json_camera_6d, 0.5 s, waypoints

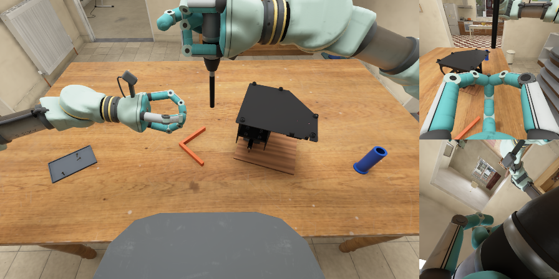R -74 -172 294, -100 2 0, 1 83 -55, 2, tips 0 0 136, -6 -3 83, 13 -16 81. L -56 -56 467, 99 8 11, 8 34 -94, 0, tips 0 8 132, 7 -4 132, -6 -4 131. Base. Camera 613, 0 -63 -77
{"right": {"position": [-0.074, -0.172, 0.294], "rotation": [0.008, 0.553, 0.833, 0.013, 0.833, -0.553], "gripper": 0.002, "thumb": [0.000, 0.000, 0.136], "index": [-0.006, -0.003, 0.083], "middle": [0.013, -0.016, 0.081]}, "left": {"position": [-0.056, -0.056, 0.467], "rotation": [0.109, -0.938, -0.329, 0.075, 0.338, -0.938], "gripper": 0.000, "thumb": [0.000, 0.008, 0.132], "index": [0.007, -0.004, 0.132], "middle": [-0.006, -0.004, 0.131]}, "base": [0.000, 0.000, 0.000]}

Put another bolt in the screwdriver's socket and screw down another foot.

{"right": {"position": [-0.080, -0.167, 0.304], "rotation": [0.015, 0.552, 0.833, 0.014, 0.833, -0.553], "gripper": 0.003, "thumb": [0.000, 0.000, 0.136], "index": [0.008, 0.018, 0.021], "middle": [-0.020, 0.001, 0.019]}, "left": {"position": [-0.009, -0.056, 0.465], "rotation": [0.080, -0.935, -0.345, 0.061, 0.350, -0.935], "gripper": 0.000, "thumb": [0.000, 0.005, 0.131], "index": [0.003, -0.001, 0.129], "middle": [-0.003, -0.002, 0.130]}, "base": [0.000, 0.000, 0.000]}
